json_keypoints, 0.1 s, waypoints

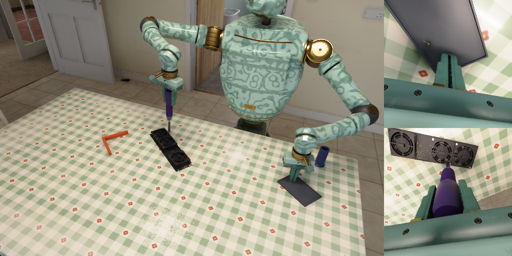R 416 -312 238, 0 -6 -100, -21 -97 6, 37. L 422 270 15, 0 -1 -100, 25 -97 1, 3. Base. Camera 1306 205 821, -74 -34 -58, -42 91 1
{"right": {"points": [416.0, -304.1, 357.7, 421.8, -283.9, 236.1, 409.6, -339.5, 239.7]}, "left": {"points": [422.5, 270.5, 135.1, 425.3, 259.0, 15.1, 419.7, 280.8, 15.0]}, "base": [0.0, 0.0, 0.000]}

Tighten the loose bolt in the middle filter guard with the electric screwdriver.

{"right": {"points": [401.7, -323.9, 339.6, 406.5, -302.0, 219.3, 396.3, -348.2, 219.9]}, "left": {"points": [422.8, 270.8, 134.7, 425.7, 258.4, 14.7, 419.4, 283.0, 14.7]}, "base": [0.1, -0.6, 0.000]}
